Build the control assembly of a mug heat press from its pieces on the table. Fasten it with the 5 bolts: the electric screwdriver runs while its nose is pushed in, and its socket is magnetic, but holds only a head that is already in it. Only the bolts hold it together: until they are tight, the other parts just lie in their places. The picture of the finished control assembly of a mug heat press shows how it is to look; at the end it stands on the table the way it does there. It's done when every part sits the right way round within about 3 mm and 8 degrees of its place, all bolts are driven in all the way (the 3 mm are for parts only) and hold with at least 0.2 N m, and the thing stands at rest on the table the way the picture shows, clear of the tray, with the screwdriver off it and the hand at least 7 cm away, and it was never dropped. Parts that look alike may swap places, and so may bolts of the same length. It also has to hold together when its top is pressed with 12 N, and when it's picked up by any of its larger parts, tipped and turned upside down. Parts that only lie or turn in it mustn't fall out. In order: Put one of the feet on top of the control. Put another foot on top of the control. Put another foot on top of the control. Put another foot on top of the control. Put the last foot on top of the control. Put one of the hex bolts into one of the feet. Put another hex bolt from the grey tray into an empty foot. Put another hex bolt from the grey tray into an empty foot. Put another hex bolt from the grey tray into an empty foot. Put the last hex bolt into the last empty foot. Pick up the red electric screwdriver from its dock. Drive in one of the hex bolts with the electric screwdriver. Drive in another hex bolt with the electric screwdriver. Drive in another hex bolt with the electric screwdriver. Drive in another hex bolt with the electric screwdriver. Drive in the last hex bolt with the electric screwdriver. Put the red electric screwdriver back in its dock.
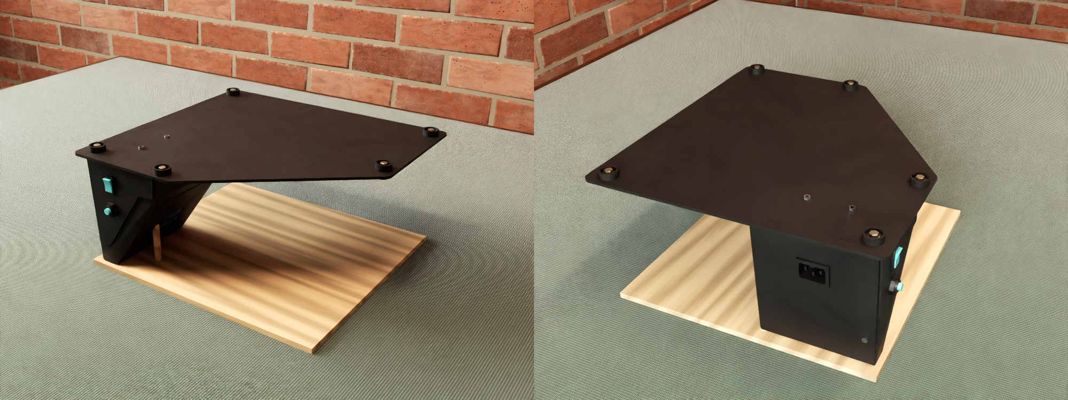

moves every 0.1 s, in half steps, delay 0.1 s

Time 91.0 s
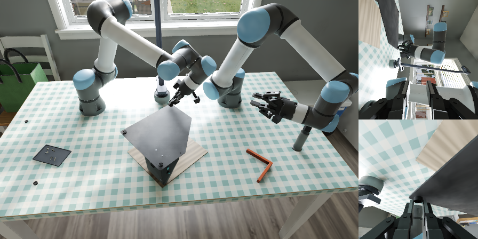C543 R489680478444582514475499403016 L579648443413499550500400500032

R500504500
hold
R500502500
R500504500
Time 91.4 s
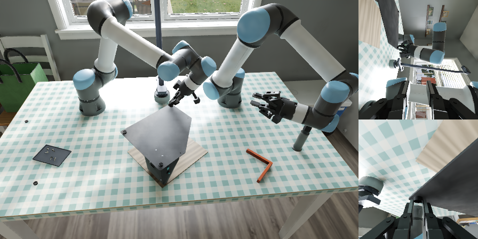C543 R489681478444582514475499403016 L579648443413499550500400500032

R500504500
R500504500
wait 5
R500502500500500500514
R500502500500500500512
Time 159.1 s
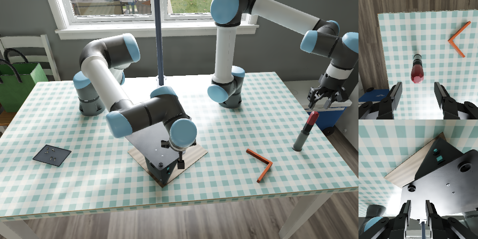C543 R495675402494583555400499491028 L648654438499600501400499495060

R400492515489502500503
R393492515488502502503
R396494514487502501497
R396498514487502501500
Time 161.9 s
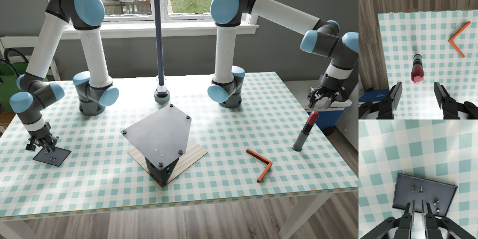C543 R348708423500600501400500506014 L648654438499600501400499495060

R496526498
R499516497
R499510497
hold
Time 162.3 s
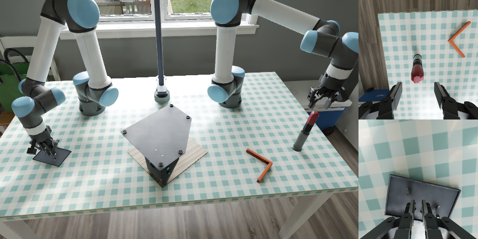C543 R347713423499600501400499506014 L648654438499600501400499495060

hold
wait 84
R504494502498496499500
R509484500496490498500
R512474497494482499500
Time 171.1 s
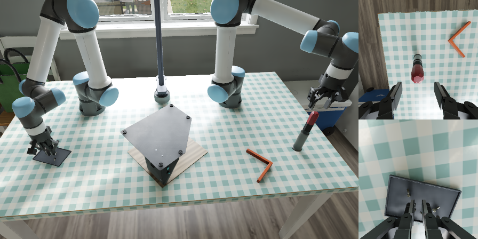C543 R347713423499600501400499505014 L648654438499600501400499495060

R515468496492472499500
R513480495492470499500
R508502497492472499500
R505520498494480499500
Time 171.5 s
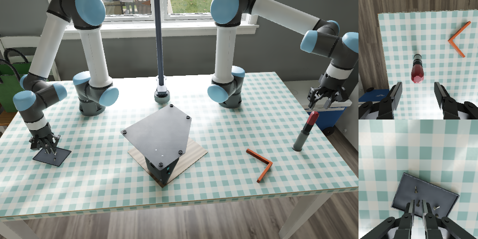C543 R350708422501600495401500487014 L648654438499600501400499495060

R503526499496490500500
R500522500
R499514502
R500508500
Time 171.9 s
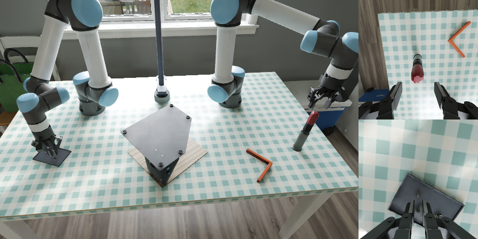C543 R350712422501600492403500477014 L648654438499600501400499495060

R500504500
hold
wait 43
R500502500
R501504498
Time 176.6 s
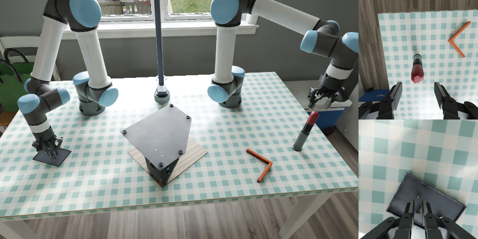C543 R350713422501600492403500477014 L648654438499600501400499495060

R501506498
hold
R500504500
R500506500
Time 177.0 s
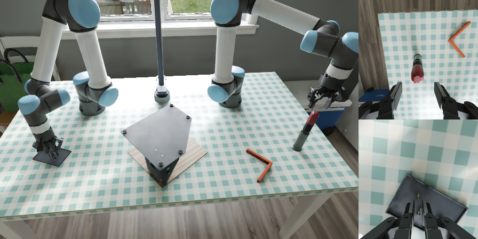C543 R351714422501600492403500477014 L648654438499600501400499495060

R500506500
R500506500
R500506500
R500506500
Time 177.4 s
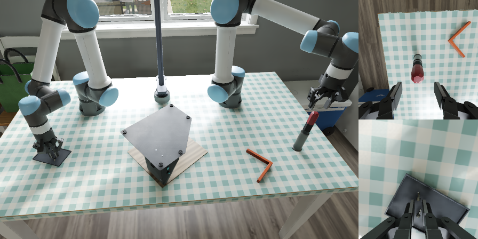C543 R351716422501600492403500477014 L648654438499600501400499495060

R500504500
R500506500
R500506500
hold
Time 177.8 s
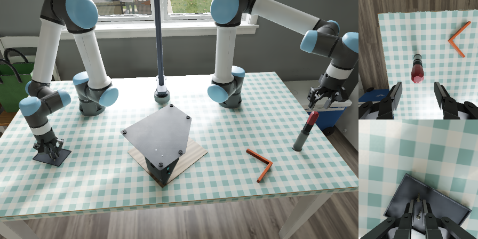C543 R351716422501600492403500477014 L648654438499600501400499495060

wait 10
R500504500
R501502498
R502498496
R502500496
R500504500
hold
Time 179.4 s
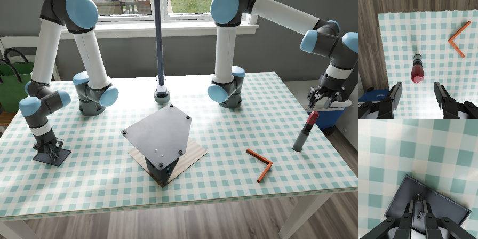C543 R351716421501600492403500477014 L648654438499600501400499495060

R500506500
hold
R500504500
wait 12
R500504500500500500493
hold
hold
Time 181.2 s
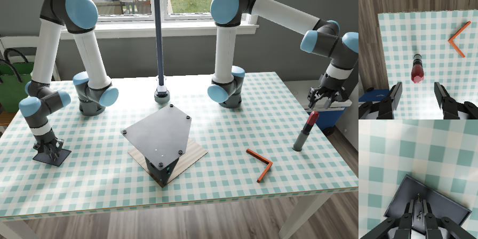C543 R351716421502600492403500477014 L648654438499600501400499495060

R500498500
hold
R498504499
hold
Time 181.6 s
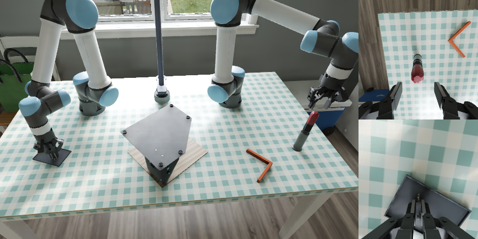C543 R351716421502600492403500477008 L648654438499600501400499495060

R500504500
hold
hold
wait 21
R500494500
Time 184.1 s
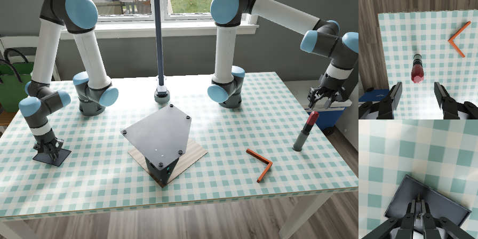C543 R351716421501600492403500477008 L648654438499600501400499495060

R500478500
R504460500
R512448503502500501500
R529442508508500501500
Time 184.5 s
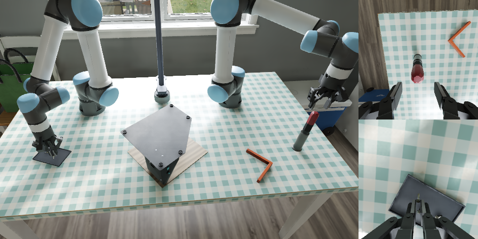C543 R351710421501600492403499477008 L648654438499600501400499495060

R554440512514500504500
R574442519518498503500
R586444522522498505500
R593446523525498507500
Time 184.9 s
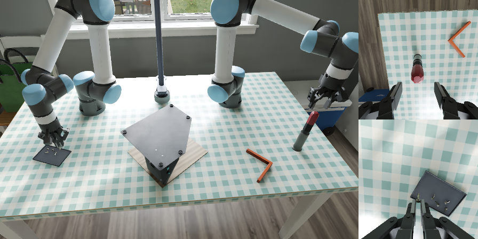C543 R364698425498600502403499476008 L648654438499600501400499495060

R596450524528498506500
R599454523529498504500
R601458524527498503500
R601462524526498505500
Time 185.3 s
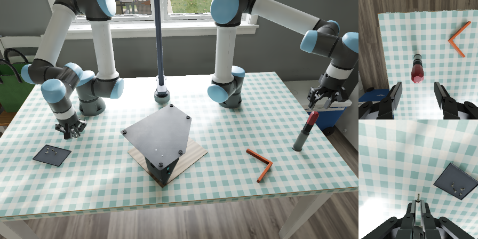C543 R385687429492597521403498475008 L648654438499600501400500495060

R602466522526498505500
R603468523529500504500
R602472522529500504500
R602474520527498503500
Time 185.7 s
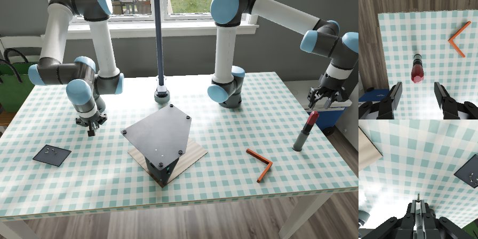C543 R407679434487591538404498473008 L648654438500600501400500495060

R605476519527500503500
R606476518529500504500
R606478518529500504500
R606482518527500503500
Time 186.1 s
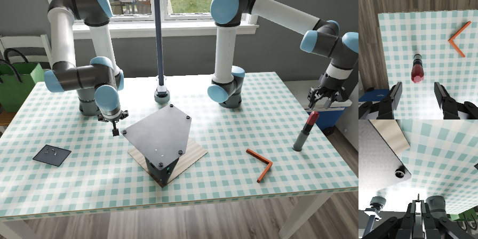C543 R430673438483582555404499472008 L648654438500600501400500495060

R608484518529500504500
R608484518529500504500
R609486519528500506500
R609488519526500505500
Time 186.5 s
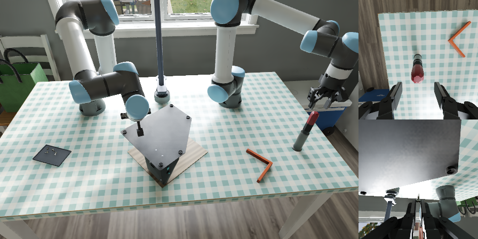C543 R453669442479570569404500471008 L648654438500600501400500495060

R609492519529500504500
R610494522529500504500
R610498524529502504500
R608500523529502504500
